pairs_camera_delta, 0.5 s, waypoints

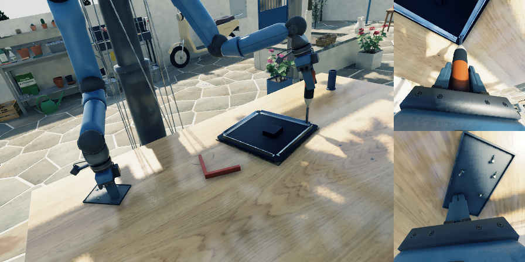R -289 225 863, 16 86 49, -28 -44 86, 2. L 448 -185 956, 42 85 33, 48 -51 71, 39. Base. Camera 1342, -16 -86 -49

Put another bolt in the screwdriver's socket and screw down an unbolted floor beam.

R: position x=+0 y=+1 z=+0 rotation rx=+0.0 ry=+0.0 rz=+0.1 grip=+3 | L: position x=+1 y=+0 z=+1 rotation rx=-0.3 ry=+0.1 rz=-0.1 grip=-9 | base forward=+0 left=+0 turn_left=+0.0
